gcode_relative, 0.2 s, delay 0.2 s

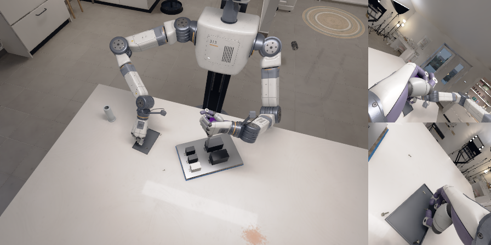R 567 -290 776, 4 -10 -99, 99 12 2, 6, tips 18 32 106, 18 62 108, 6 44 74, -10 40 66, -21 39 59. L 520 0 1091, -49 -87 3, -86 47 -19, 0, tips 37 -65 102, 20 -36 71, 6 -34 71, -9 -29 69, -21 -27 68. Base. Camera 1045 80 1784, -54 -16 -83, -30 95 2

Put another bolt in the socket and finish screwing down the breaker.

T1 G91 G1 X0.3 Y-0.4 Z-5.5 A0.0 B0.0 C0.0 S6.2
T2 G91 G1 X17.7 Y-36.5 Z1.2
